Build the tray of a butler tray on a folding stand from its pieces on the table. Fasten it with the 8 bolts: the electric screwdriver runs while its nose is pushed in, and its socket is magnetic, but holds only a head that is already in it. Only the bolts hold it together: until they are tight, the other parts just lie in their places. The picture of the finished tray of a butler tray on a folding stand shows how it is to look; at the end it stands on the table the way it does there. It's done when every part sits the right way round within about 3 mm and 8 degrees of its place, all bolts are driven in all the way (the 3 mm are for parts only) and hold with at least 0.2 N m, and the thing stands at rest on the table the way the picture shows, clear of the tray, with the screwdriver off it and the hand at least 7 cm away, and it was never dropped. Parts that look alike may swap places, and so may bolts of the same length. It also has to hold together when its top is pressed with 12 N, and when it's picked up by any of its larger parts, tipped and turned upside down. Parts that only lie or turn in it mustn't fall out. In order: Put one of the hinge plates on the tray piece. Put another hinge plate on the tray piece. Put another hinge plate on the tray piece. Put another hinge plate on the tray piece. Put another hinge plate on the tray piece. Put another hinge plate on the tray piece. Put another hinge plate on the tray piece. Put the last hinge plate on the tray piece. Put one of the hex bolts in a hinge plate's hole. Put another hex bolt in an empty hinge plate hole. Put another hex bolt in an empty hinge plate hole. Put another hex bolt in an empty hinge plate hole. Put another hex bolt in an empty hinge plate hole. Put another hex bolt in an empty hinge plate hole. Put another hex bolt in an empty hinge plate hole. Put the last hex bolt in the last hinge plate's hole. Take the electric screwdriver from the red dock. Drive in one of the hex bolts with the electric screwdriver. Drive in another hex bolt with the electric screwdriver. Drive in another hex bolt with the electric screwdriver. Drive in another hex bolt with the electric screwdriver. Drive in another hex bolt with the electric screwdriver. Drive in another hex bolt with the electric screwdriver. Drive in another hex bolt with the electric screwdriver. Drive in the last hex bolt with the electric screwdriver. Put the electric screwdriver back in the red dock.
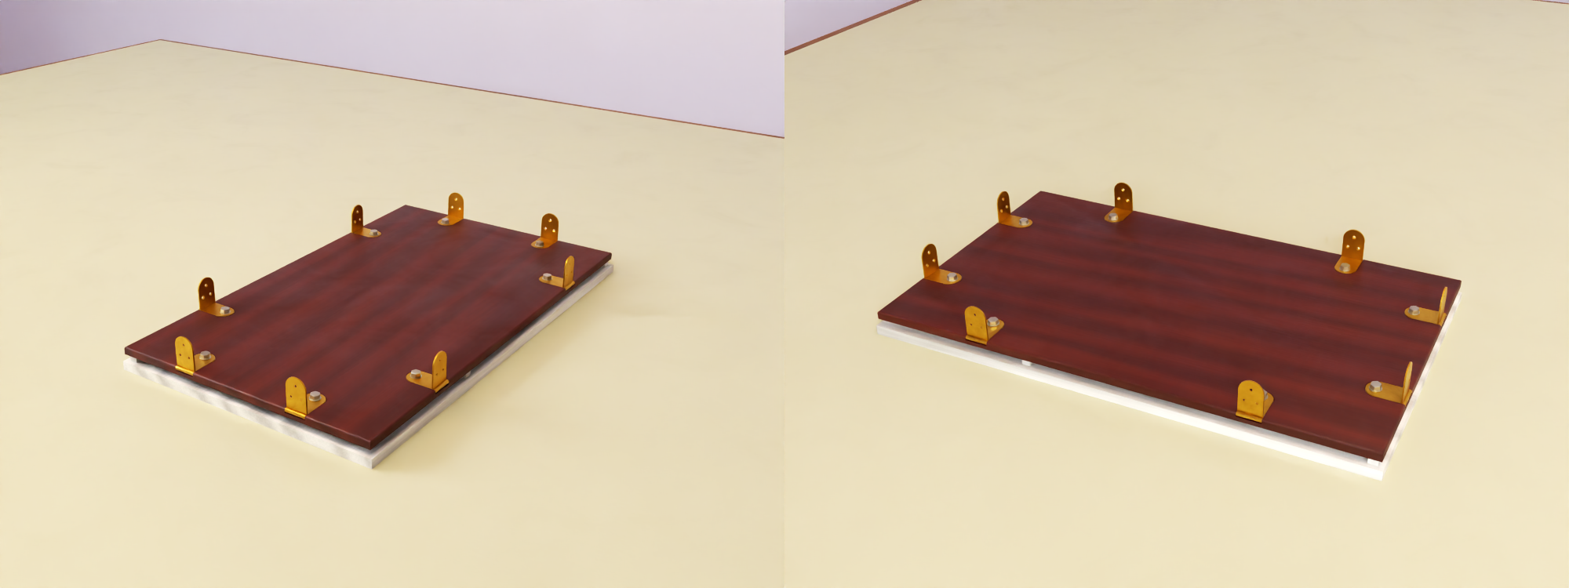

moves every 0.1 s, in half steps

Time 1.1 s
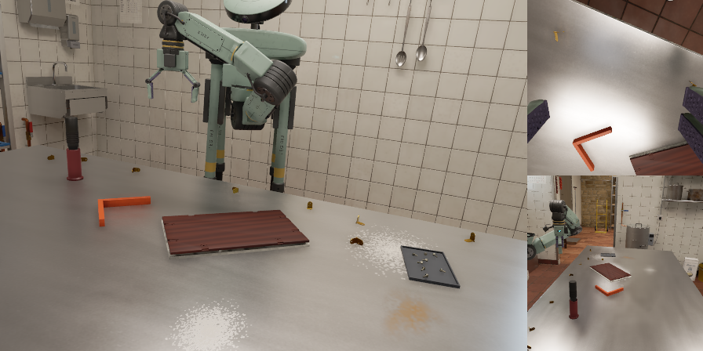C517 R435540551500600500600500499120e511520525

hold
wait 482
B500500493
B500500479
B500500463
B500500449
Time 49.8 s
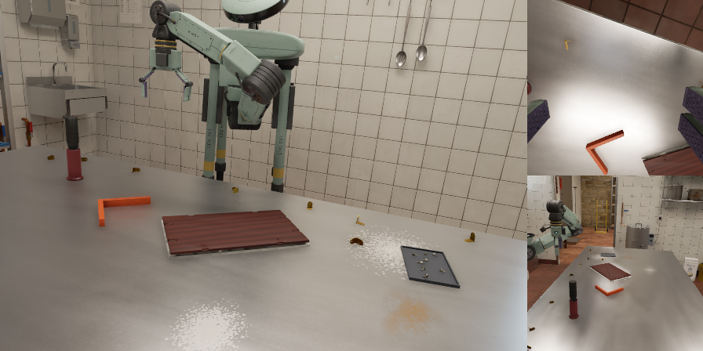C517 R427540556500600500600500492120e503520524

B500500439
B500500434
B500500435
B500500440
B500500453
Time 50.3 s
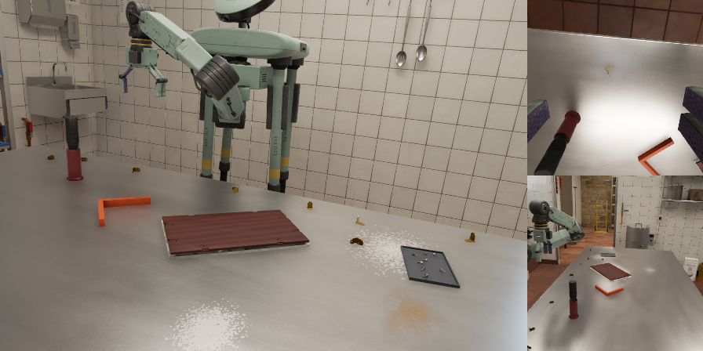C517 R404540573500600500595500469120e471520525

B500500468
B500500484
hold
hold
hold
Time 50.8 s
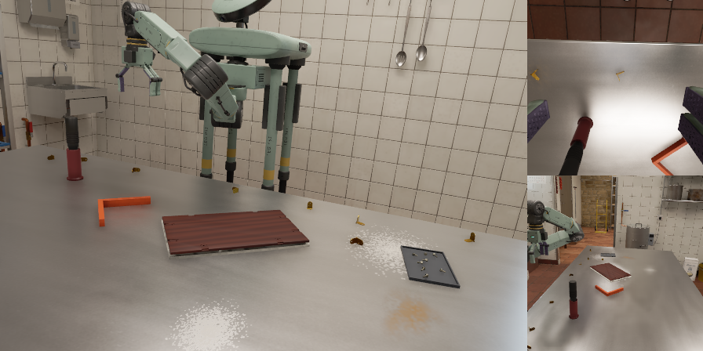C517 R400540577500600500594500466120e463520526

hold
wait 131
R490506501500502500494e500494503
R473518501e498482507
R450530503500504500482e481484509
R431540505500508500500
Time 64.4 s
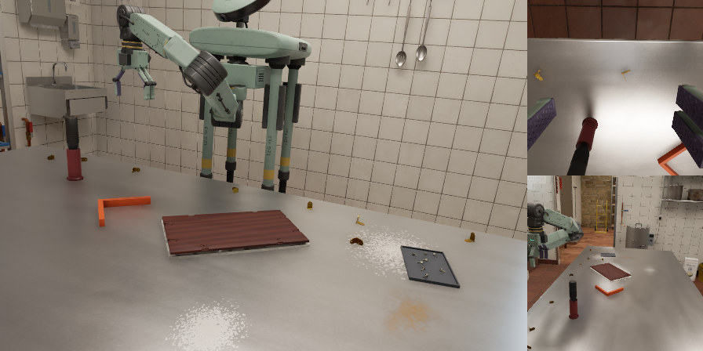C517 R395544577500600500593500464106e462517528

R415550506500510500483
R406556506501510501500
R406558506500510503479
R409556506500510503500
R409556506499510501480
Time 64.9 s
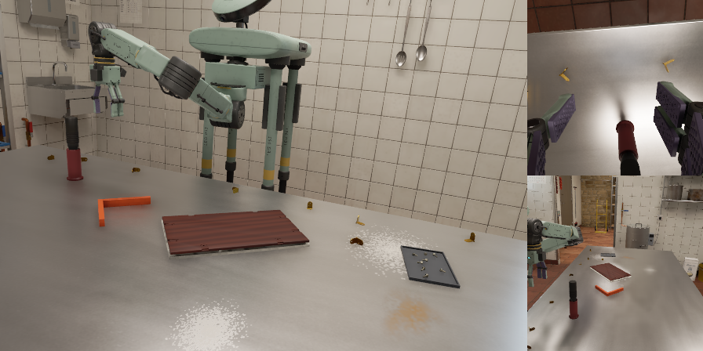C517 R371558579501600501590500455076e443523530

R409552506499510501500
R409552506500510503480
R411552505500510503500
R412554504500510503480
R409556506500510503500
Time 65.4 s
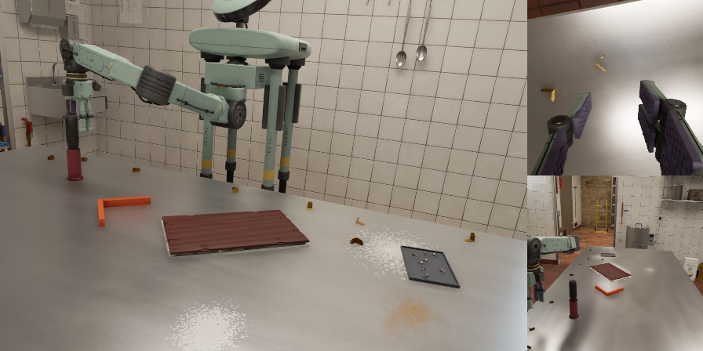C517 R348572580501600500585499447044e424530537

R408558510500510503482
R412554512500510503500
R418550512500510503486
R425542508499508501500
R435536504499506501491
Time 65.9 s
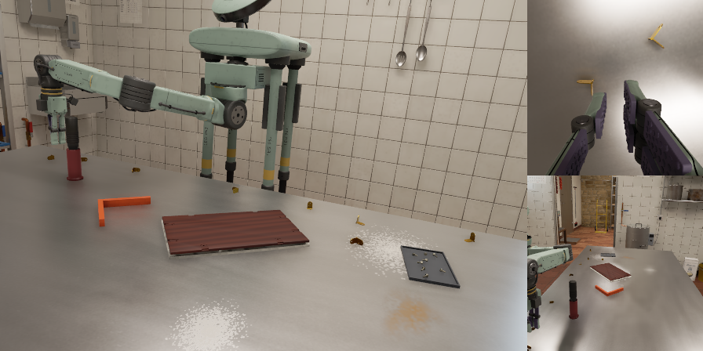C517 R325586583501600500580499440018e408537549

R449528504500506503500
R466518502
R484508501
hold
hold
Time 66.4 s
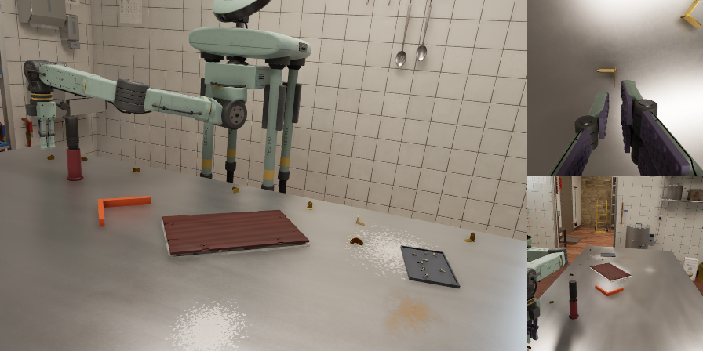C517 R318590583500600500579500438012e403540554

hold
hold
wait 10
R501508501
R503522506
R504532507
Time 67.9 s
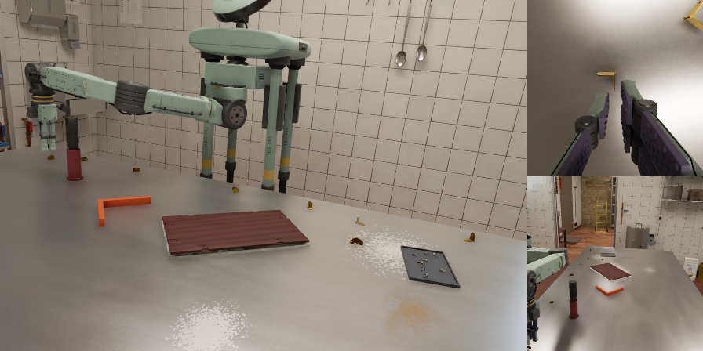C517 R318593584500600500579500438012e403541553

R505536509
R504530507
R504520507
R506512506
R507506507
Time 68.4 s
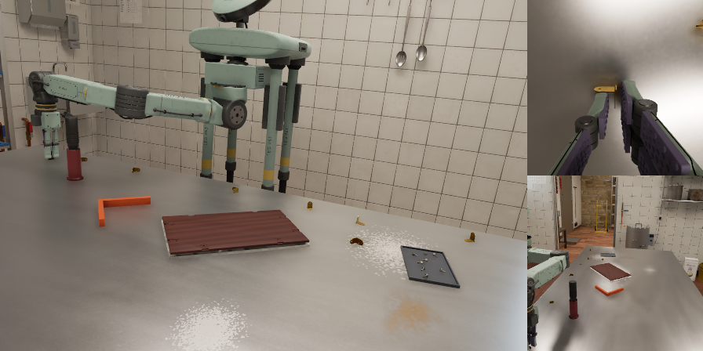C517 R320599586500600500579500438012e403544552

R507502510
R508502512
R508502512
R510500513
R508500509
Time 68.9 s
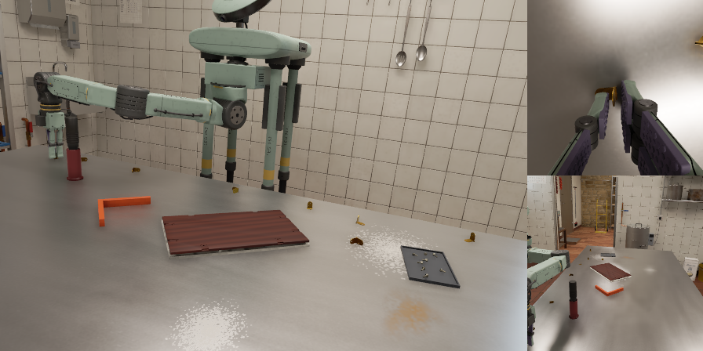C517 R322599589500600500579500438012e404544551

hold
hold
R500500500500500500488
hold
hold
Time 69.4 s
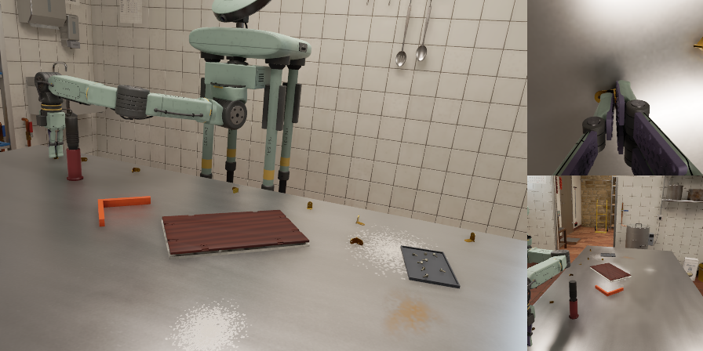C517 R322599589500600500579500438000e404544551

hold
hold
hold
hold
hold
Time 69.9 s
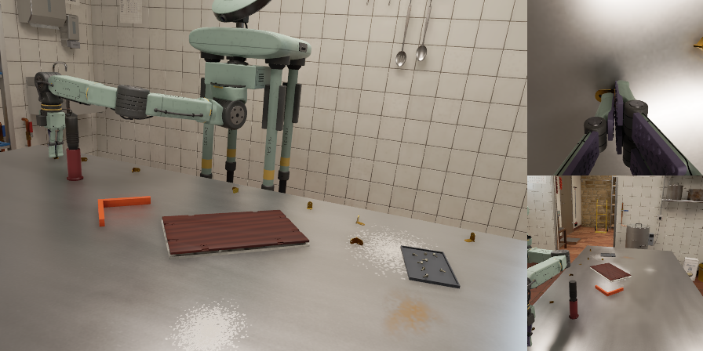C517 R322599589500600500579500438000e404544551

hold
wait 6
R501488501
R503468500
R511450495500494500500
R524444485500486500500
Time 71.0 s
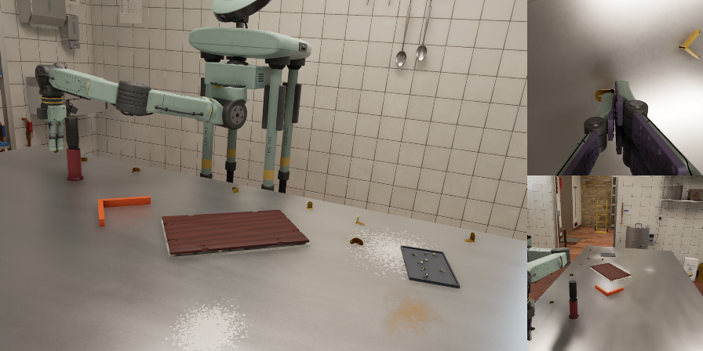C517 R324591588499600500580501441000e405541551

R544446477499478501500
R563450468499470501500
R577462459501464501500
R585476453501462501500
R590488450500462500500
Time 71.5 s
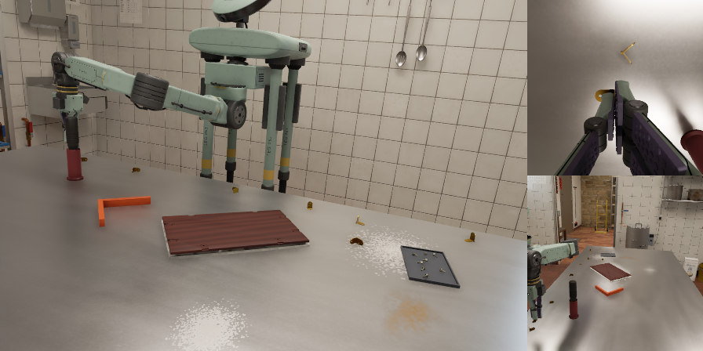C517 R342581578497600499594503467000e421534538

R596494453500464500500
R597498451501464501500
R595498451501464501500
R593498450503462500500
R590496450503462500500
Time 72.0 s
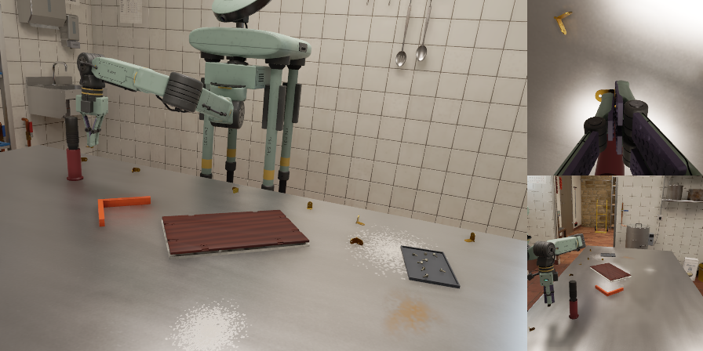C517 R368580565495600499600505500000e448531526

R587498453501464501500
R587502455501464501500
R589502454501464501500
R592502451501464501500
R590502450503464500500
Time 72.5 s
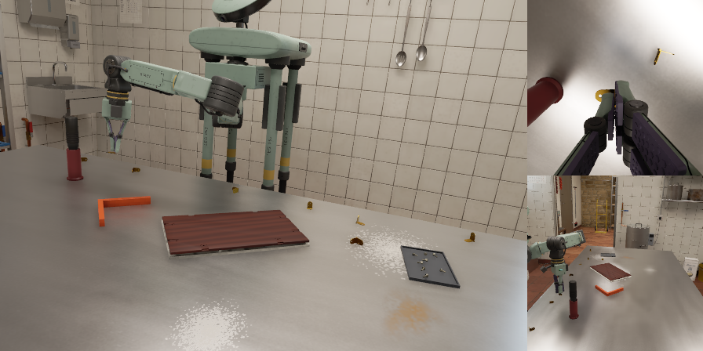C517 R391580553493600498594508532000e476532522

R589502451503464500500
R592500451501464501500
R592498451501464501500
R592496451503464503500e607520531
R593500450503464503500
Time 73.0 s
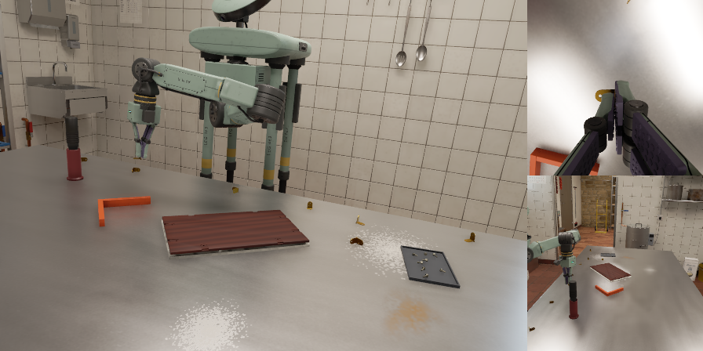C517 R415580540491600497578509562000e506535528

R590502450503464503500
R589506448501464501500
R590504450501464501500
R593502453503464503500
R594500457504464502500
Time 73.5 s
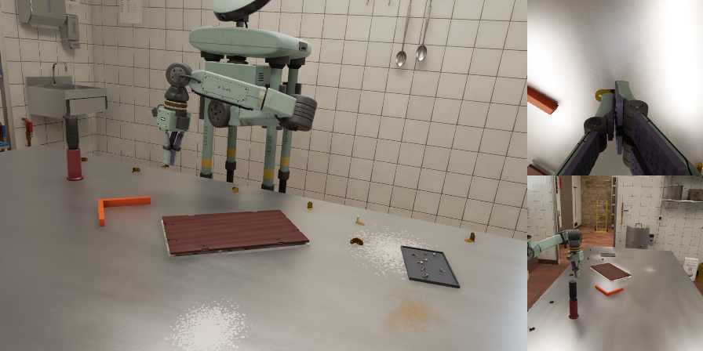C517 R440581527488599496554509584000e531542542

R592500457504464502500
R593500453503464503500
R595498449503464503500
R597496449503464503500
R593496453503464503500
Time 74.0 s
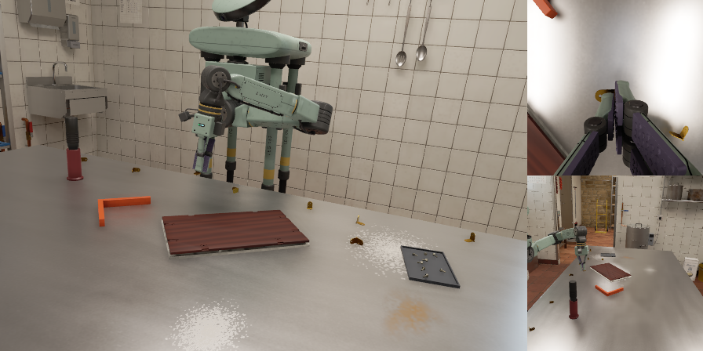C517 R465580514486599496523507597000e547546559

R590498453503466503500e533480557
R595502451504464502500
R593504453504464502500
R592504448503464503500
R590508447503464503500
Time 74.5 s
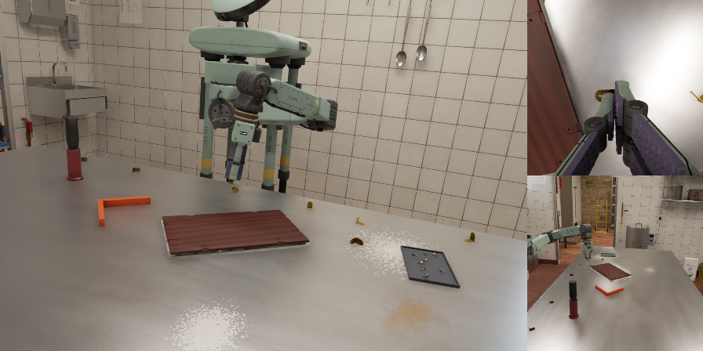C517 R490581501485599495490503599000e554545571

R585516453503464503500
R575528459503468503500
R559538469503474503500
R539542480501484501500
R519544491501492499500
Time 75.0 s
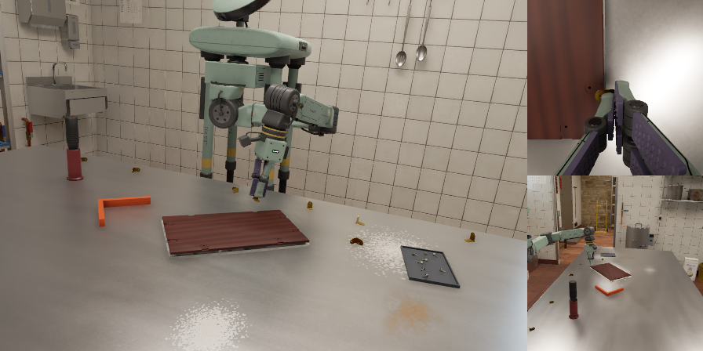C517 R505590493483598494468500595000e556549574

R503532497
R497516500
hold
hold
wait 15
R499502496
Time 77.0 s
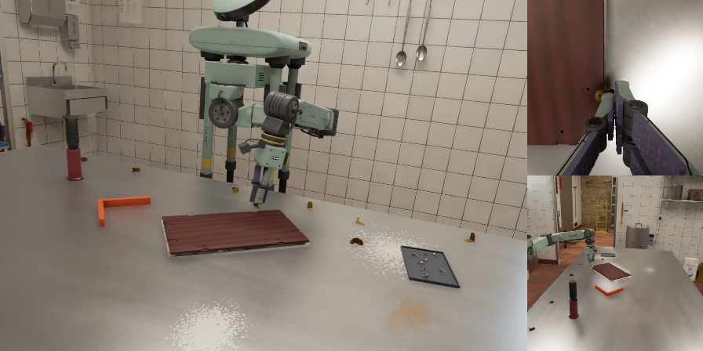C517 R505593493484599495467500594000e556551574

R497506489
R496510484
R496510484499502501500
R497508489
R502506493
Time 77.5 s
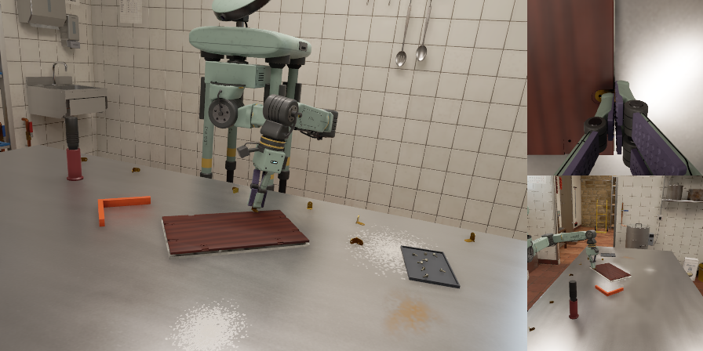C517 R504595489483598494468500595000e555552572

R503504497
R503502500
R504500502
R503500500502500496500
R501500499503500492500
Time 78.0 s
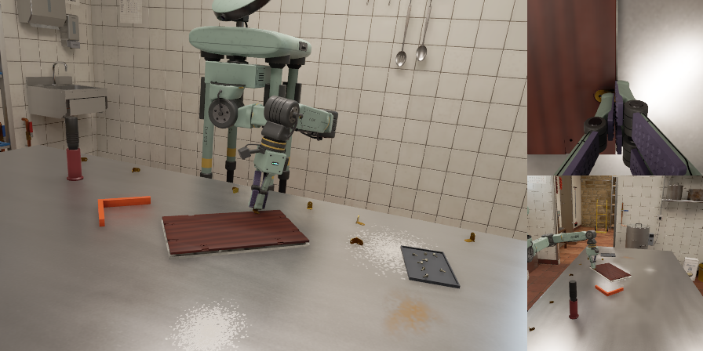C517 R505595489484599494468500595000e555552572

R499500499505500485500
R497500500506500480500
R496500498506500480500
R497500497506498486500
R499500496
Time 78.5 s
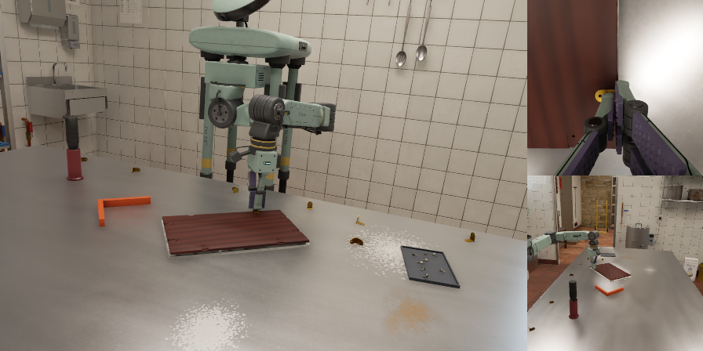C517 R505596489499600499468500595000e552546566

R500500497500500497500
R499498499
hold
R499500499
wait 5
R499504499
hold
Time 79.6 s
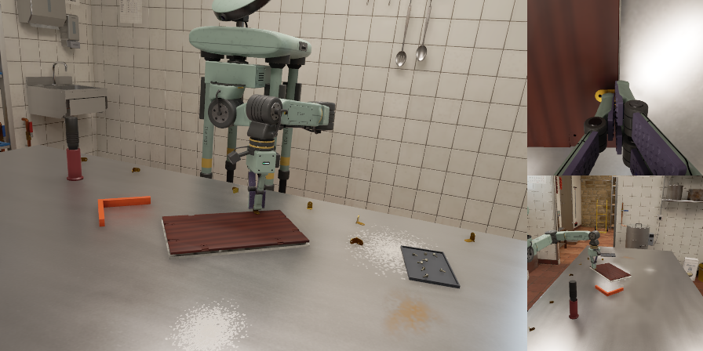C517 R505596488500600500468500595000e551546565

hold
hold
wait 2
R499504499500500500514
hold
R499502499501500501512
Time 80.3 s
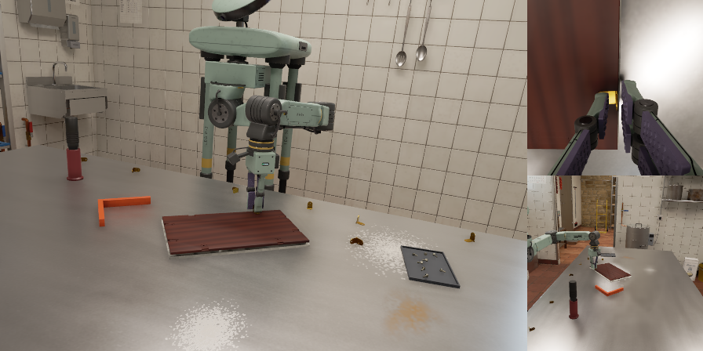C517 R504596488500600500468500595017e551546565

R500492500
R501482501500500500495
R506468503
R508456506500500500506
R511454506
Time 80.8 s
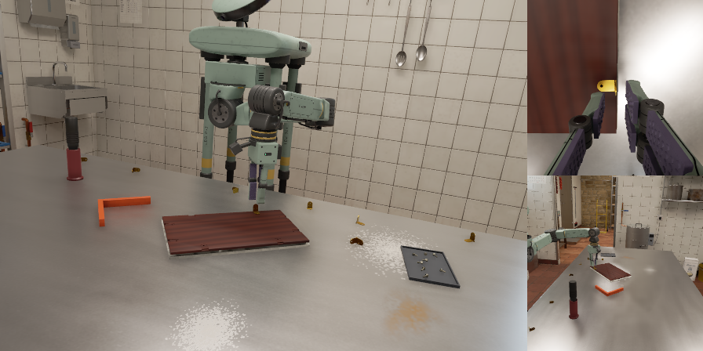C517 R505588489500600500468500595020e551543565

R511460506
R507478504
R503492503
hold
R500500500
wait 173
R500500500500500500496
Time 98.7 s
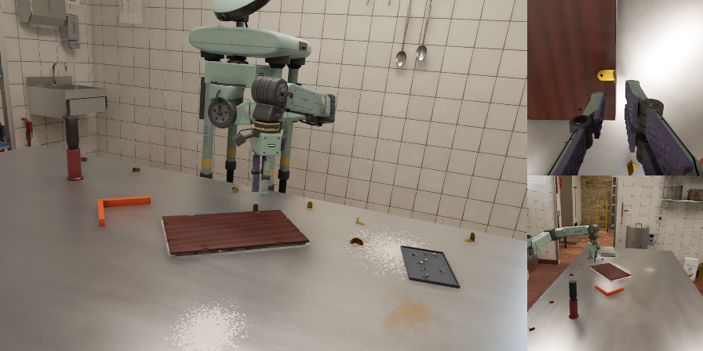C517 R507584490500600500468500595020e551540567

R496512498500498500500
R490528496500496500494
R486538494500494500500
R486540494500494500500
R492536497
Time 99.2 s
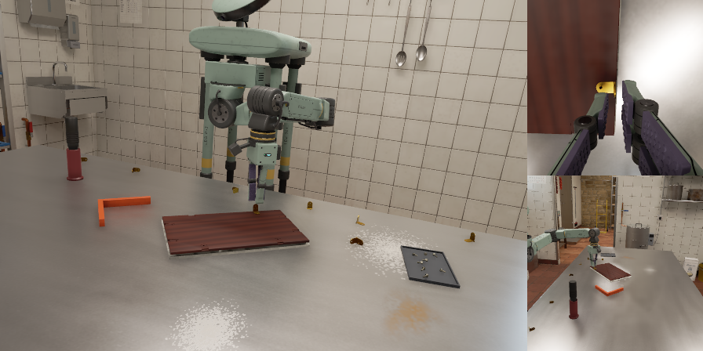C517 R504591489500600500464500593013e551543565

R497530497
R501520499
R500510500500500500503
R500502500499500501503
R500500500499500501486
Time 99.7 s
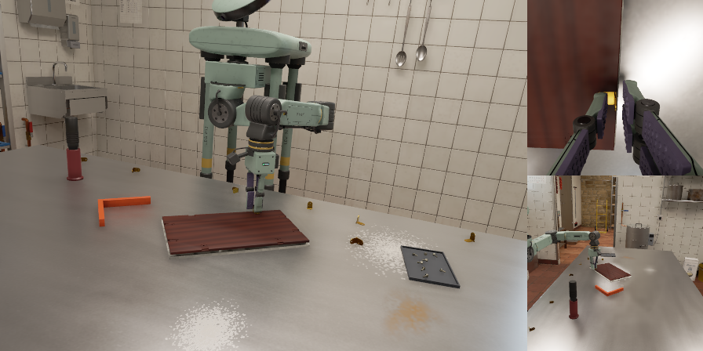C517 R504596488500600500464500593017e551545565

hold
hold
hold
hold
hold
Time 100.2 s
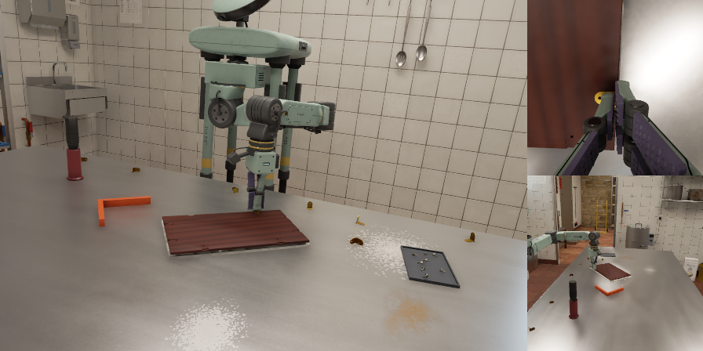C517 R504596488499600500464500593000e551545565

hold
hold
hold
hold
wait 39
R500498500
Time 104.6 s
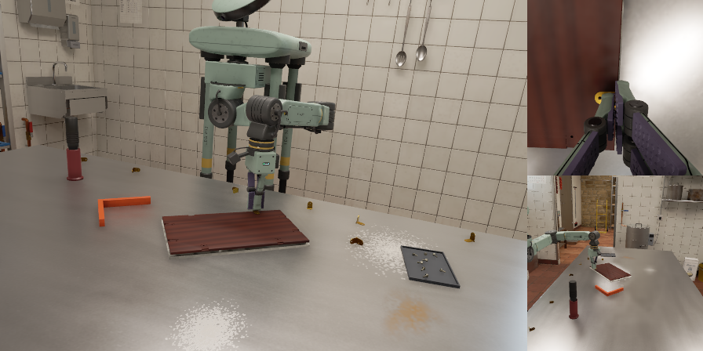C517 R504596488499600500464500593000e551545565

R500486500
R499468499
R499460501498502504500
R500464508497504511500
R501476510495504513500
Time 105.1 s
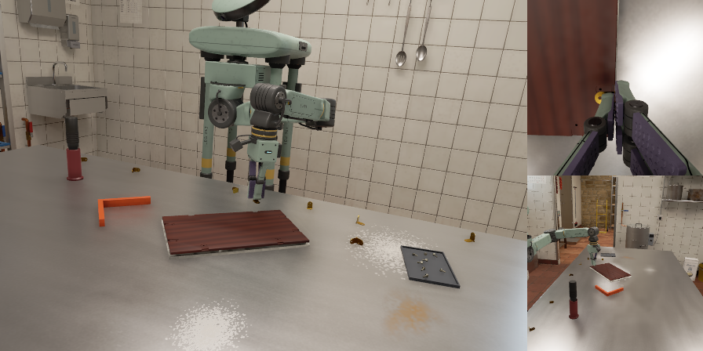C517 R504588489494600498466500594000e552543567

R500490506497502511500
R498504504497502511500
R498514507495504515500
R498522507495504513500
R500528506
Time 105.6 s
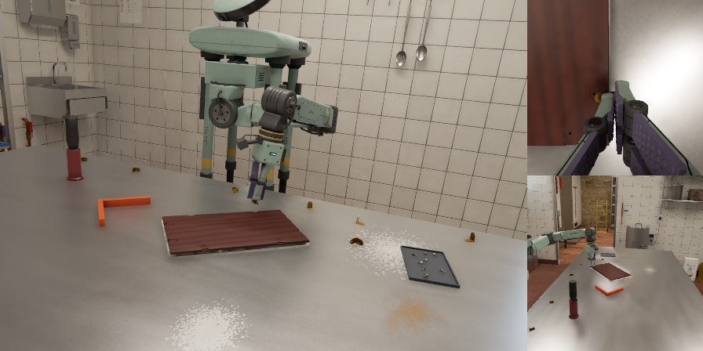C517 R504591491484599495468500595000e555549572

R499524501499500501500
R500512500
hold
hold
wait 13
R501502499
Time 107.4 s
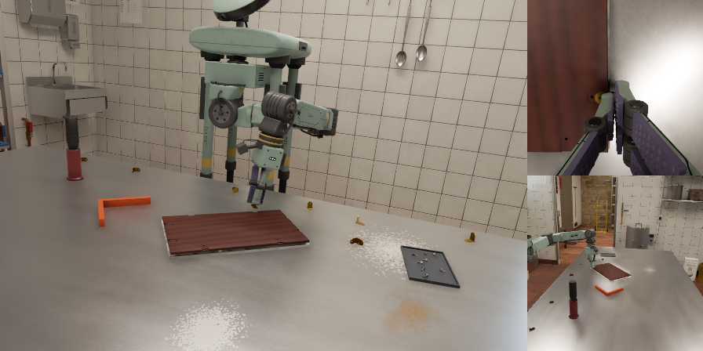C517 R504593491484598494468500595000e555551573

R503506494
R504510490
R503510489
R502508493
R500506497
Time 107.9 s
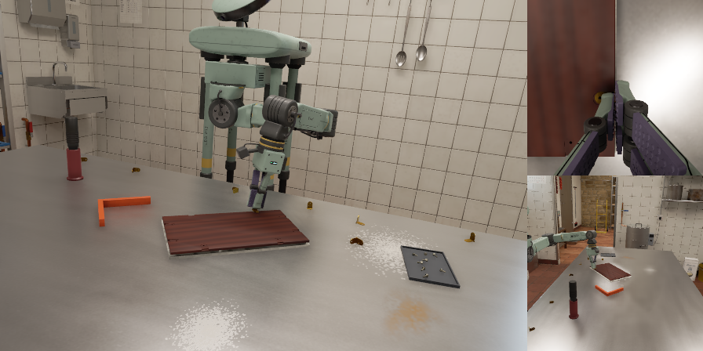C517 R504595489484598494468500595000e555552572

R501504499
R501502499
hold
hold
hold
hold
hold
R500502500
R500504500
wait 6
R503504500
R504504499
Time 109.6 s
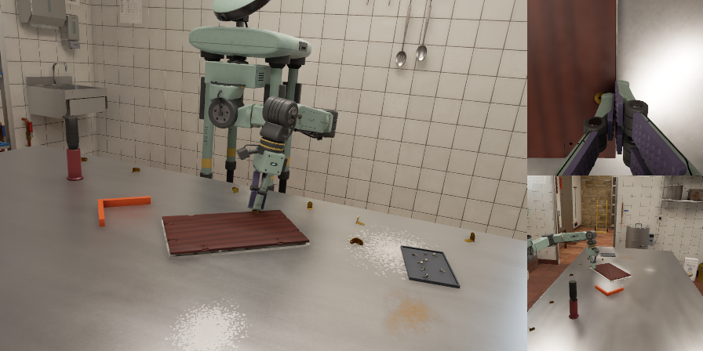C517 R504596489483598494468500595000e555552572

R506504500502500496500
R503504500503500492500
R499502499505500487500
R497502497506500483500
R497504497506500480500
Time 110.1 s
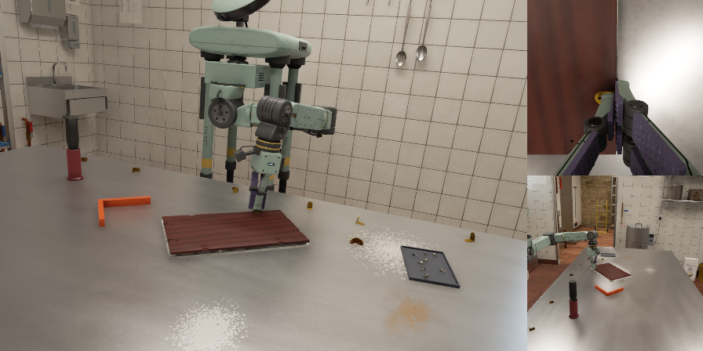C517 R504596489492600497468500595000e553549568

R499502499505500485500
R499502499504500490500
R500500497
R500502497
R500502497
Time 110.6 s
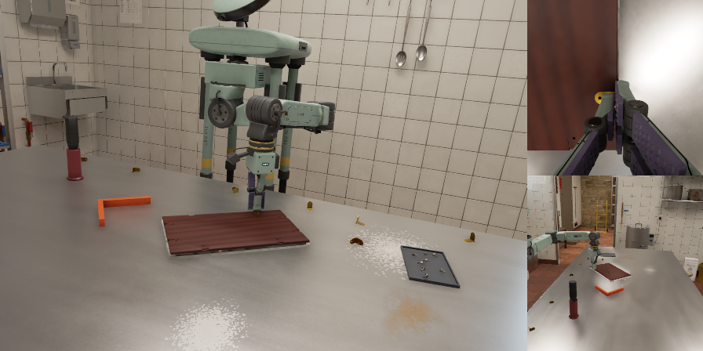C517 R504596488500600500468499595000e551545565

hold
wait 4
R500502497499500499514
hold
R500498497499500501507
R499490499
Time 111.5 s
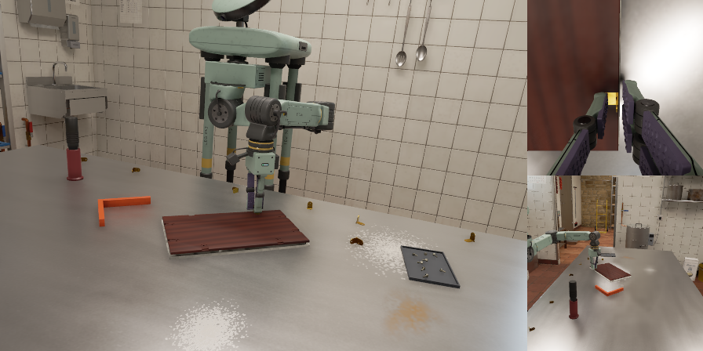C517 R504596488500600500468500595012e551545565

R501474501500500500504
R507458502
R513454502500500500506
R514458503
R513470502
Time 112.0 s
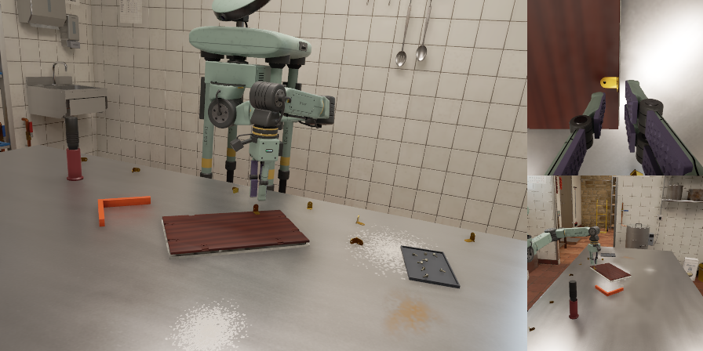C517 R506587488500600500468500595020e551541566

R507486502
hold
hold
hold
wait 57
R516496502500494500500e501488510
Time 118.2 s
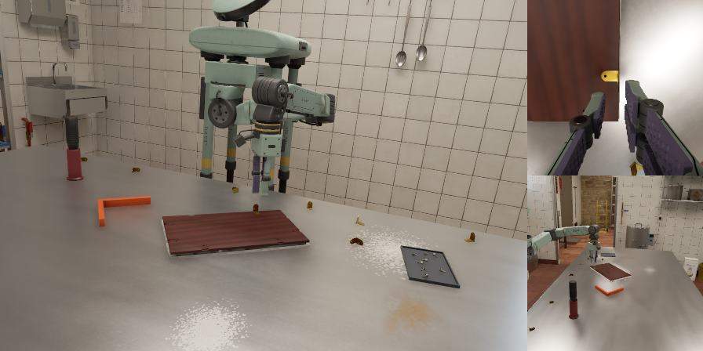C517 R507585488500600500468500595020e551540566

R535492502500490500500e505472523
R559490501500484500500
R575492500500478500500
R589496501500474500500
R599496502500472500500
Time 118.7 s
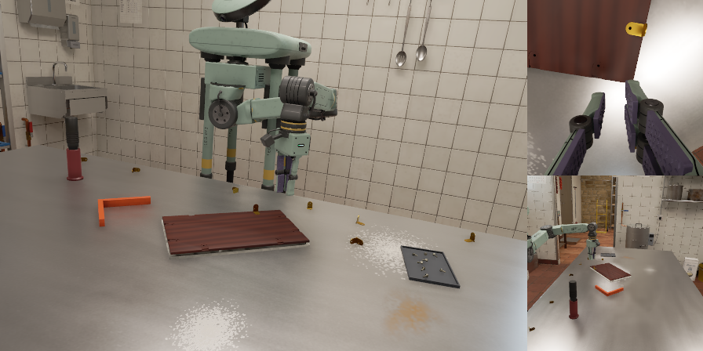C517 R526583489500600500451500587020e553536573

R600498507500472500500
R602502508500472500500
R600502507499472499500
R603502504500472497500
R598506501501474499500
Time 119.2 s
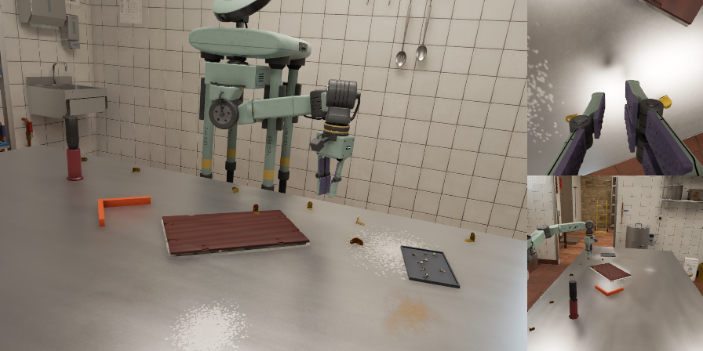C517 R553583490500600500430500572020e556537579

R592514501500474500500
R583520501499476499500
R576522499500478497500
R557520499500484497500
R540518498499488499500
